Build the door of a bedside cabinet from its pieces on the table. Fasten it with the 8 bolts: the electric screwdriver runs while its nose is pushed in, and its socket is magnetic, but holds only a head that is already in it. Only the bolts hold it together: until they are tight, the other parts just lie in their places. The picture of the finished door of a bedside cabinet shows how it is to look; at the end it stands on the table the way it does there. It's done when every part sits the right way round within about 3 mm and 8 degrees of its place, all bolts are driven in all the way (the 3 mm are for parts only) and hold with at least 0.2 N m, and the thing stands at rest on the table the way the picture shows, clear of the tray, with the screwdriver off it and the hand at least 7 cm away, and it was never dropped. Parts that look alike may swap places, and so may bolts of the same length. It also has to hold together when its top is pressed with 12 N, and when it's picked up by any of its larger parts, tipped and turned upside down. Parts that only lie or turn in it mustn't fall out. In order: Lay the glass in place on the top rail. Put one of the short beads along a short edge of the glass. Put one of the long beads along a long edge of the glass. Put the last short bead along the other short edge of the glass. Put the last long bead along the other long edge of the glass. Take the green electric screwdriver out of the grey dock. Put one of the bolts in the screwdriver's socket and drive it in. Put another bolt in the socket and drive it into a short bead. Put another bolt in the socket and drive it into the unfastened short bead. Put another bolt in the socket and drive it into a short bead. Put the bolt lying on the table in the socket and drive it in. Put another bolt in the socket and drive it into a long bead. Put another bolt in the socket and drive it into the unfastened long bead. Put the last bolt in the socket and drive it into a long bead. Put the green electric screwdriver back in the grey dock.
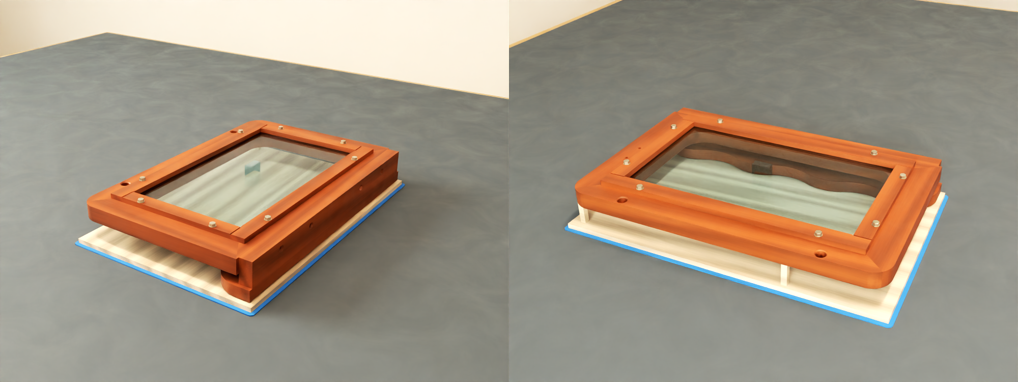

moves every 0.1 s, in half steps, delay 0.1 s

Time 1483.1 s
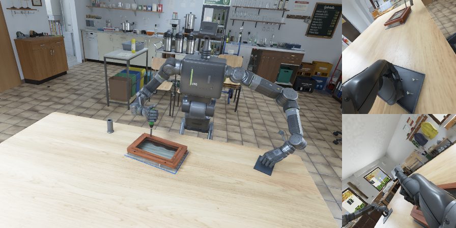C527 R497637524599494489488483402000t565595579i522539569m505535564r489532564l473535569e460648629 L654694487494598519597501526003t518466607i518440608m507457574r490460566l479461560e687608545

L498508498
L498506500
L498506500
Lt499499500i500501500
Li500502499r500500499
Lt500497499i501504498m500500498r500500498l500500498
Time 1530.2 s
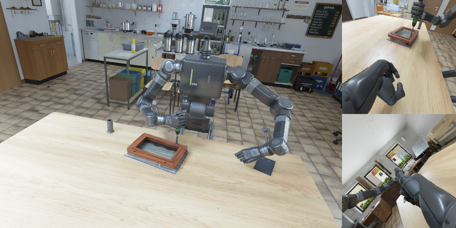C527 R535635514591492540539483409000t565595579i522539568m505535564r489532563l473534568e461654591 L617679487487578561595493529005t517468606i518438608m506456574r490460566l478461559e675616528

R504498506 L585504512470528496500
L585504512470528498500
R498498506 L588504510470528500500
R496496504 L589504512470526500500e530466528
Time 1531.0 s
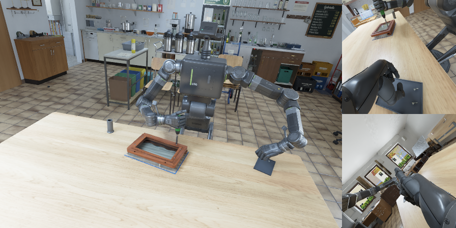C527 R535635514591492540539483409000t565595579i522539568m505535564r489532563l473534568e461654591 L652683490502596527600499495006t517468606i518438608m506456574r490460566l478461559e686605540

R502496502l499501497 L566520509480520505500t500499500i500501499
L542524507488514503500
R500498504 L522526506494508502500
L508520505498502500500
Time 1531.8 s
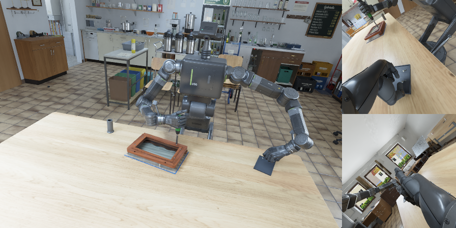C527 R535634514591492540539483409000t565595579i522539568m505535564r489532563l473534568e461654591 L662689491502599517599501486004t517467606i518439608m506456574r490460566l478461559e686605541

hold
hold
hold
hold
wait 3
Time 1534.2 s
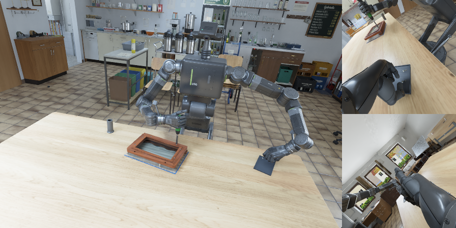C527 R535634514591492540539483409000t565595579i522539568m505534564r489532563l473534568e461654591 L662689491502599517599501486004t517467606i518439608m506456574r490460566l478461559e686605541

hold
hold
hold
hold
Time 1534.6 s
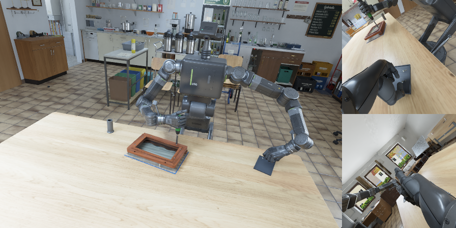C527 R535634514591492540539483409000t565595579i522539568m505534564r489532563l473534568e461654591 L662689491502599517599501486004t517467606i518439608m506456574r490460566l478461559e686605541

hold
hold
hold
hold
hold
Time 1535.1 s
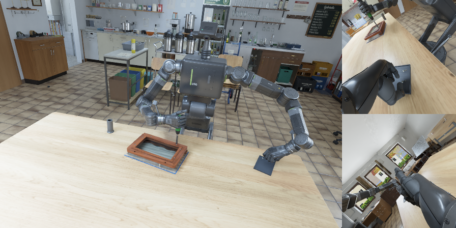C527 R535634514591492540539483409000t565595579i522539568m505534564r489532563l473534568e461654591 L662689491502599517599501486004t517467606i518439608m506456574r490460566l478461559e686605541

hold
hold
hold
hold
hold
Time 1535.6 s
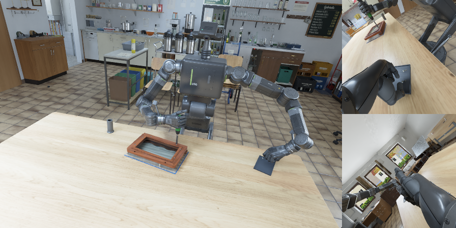C527 R535634514591492540539483409000t565595579i522539568m505534564r489532563l473534568e461654591 L662689491502599517599501486004t517467606i518439608m506456574r490460566l478461559e686605541

hold
hold
hold
hold
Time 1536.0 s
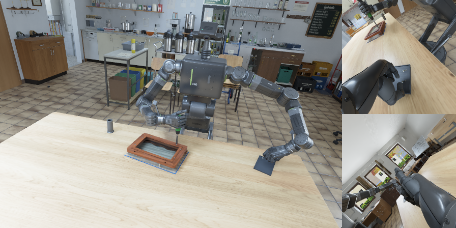C527 R535634514591492540539483409000t565595579i522539568m505534564r489532563l473534568e461654591 L662689491502599517599501486004t517467606i518439608m506456574r490460566l478461559e686605541

hold
hold
hold
hold
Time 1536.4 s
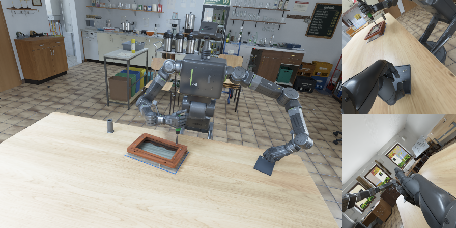C527 R535634514591492540539483409000t565595579i522539568m505534564r489532563l473534568e461654591 L662689491502599517599501486004t517467606i518439608m506456574r490460566l478461559e686605541

hold
hold
hold
hold
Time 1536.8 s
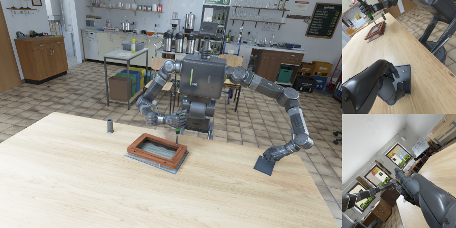C527 R535634514591492540539483409000t565595579i522539568m505534564r489532563l473534568e461654591 L662689491502599517599501486004t517467606i518439608m506456574r490460566l478461559e686605541

hold
hold
hold
hold
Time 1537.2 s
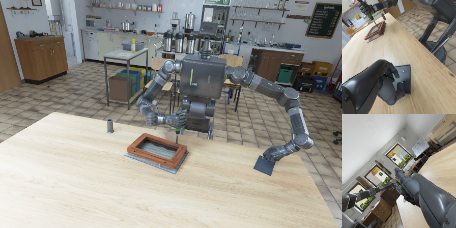C527 R535634514591492540539483409000t565595579i522539568m505534564r489532563l473534568e461654591 L662689491502599517599501486004t517467606i518439608m506456574r490460566l478461559e686605541

hold
hold
hold
hold
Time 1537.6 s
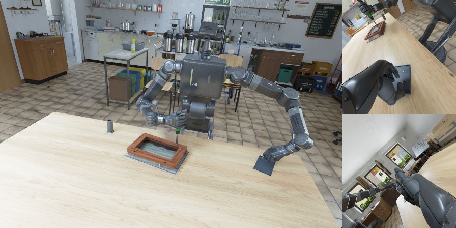C527 R535634514591492540539483409000t565595579i522539568m505534564r489532563l473534568e461654591 L662689491502599517599501486004t517467606i518439608m506456574r490460566l478461559e686605541

hold
hold
hold
hold
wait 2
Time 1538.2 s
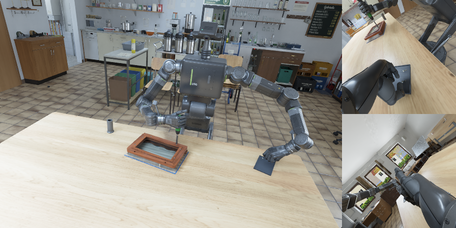C527 R535634514591492540539483409000t565595579i522539568m505534564r489532563l473534568e461654591 L662689491502599517599501486004t517467606i518439608m506456574r490460566l478461559e686605541

hold
hold
hold
hold
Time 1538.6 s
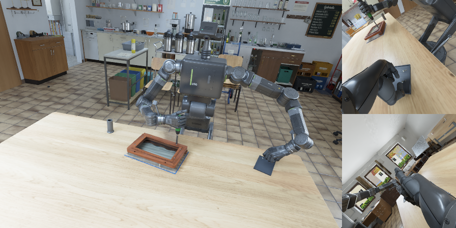C527 R535634514591492540539483409000t565595579i522539568m505534564r489532563l473534568e461654591 L662689491502599517599501486004t517467606i518439608m506456574r490460566l478461559e686605541

R500500502 L498502500
R500502502 L498508502
R500506502r500503495 L498514504500502498500
R500508502 L500516506
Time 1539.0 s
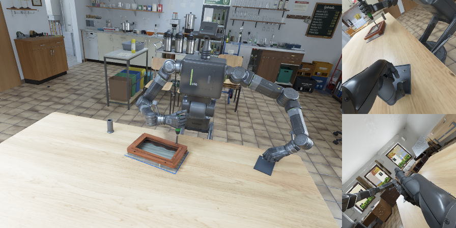C527 R535635514591492540539483409000t565595579i522539568m505534564r489532563l473534568e461654591 L662691491502599517599500485004t517467606i518439608m506456574r490460566l478461559e686606541

R500510502 L498516504
R498510500 L498512502
R498510500m500503495 L496508500498500500500
R498510500 L498504500
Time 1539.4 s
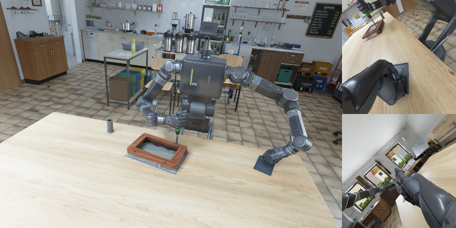C527 R535636514591493540539483410000t565595579i522539568m505534564r489532563l473534568e462654591 L662694492503599516599500485004t517467606i518439608m506456574r490460566l478461559e686607541

R498510500 L498500500500496500500
L502498498500488500500
R498508500i500501496m500503495 L504496498500476500500
L508496499500466498500
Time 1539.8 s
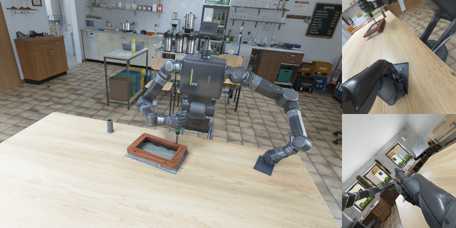C527 R535636514591493541539482410000t565595579i522539568m505534563r489532563l473534568e462654591 L662694491501599516600500492004t517467606i518439608m506456574r490460566l478461559e686607542

R498510500 L510496501500460500500
L510494501500460500500
Rm500503495 L510494501500464500500
L506496500500470500500
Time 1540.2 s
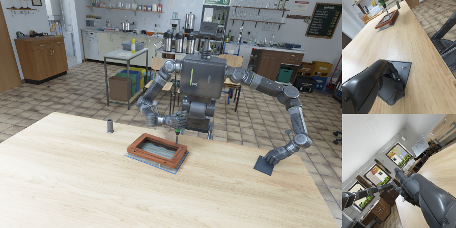C527 R535636515591494541539482410000t565595579i522539567m505534563r489532562l473534568e462654591 L664693492498599517598499517004t517467606i518439608m506456574r490460566l478461559e689602546

R496510498 L502498500500480500500
L500496500500490500500
L498490498
R498510498r499503495 L498482498
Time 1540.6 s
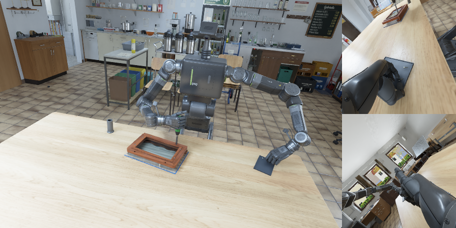C527 R535636515591494541539482410000t565595579i522539567m506534563r489532562l473534568e462654591 L665693492496599516596500527004t517467606i518439608m506456574r490460566l478461559e690600548

L498474494502500502500
R498510498 L499470490504500504500
Rm500503494 L499474488506500504500
R498510498
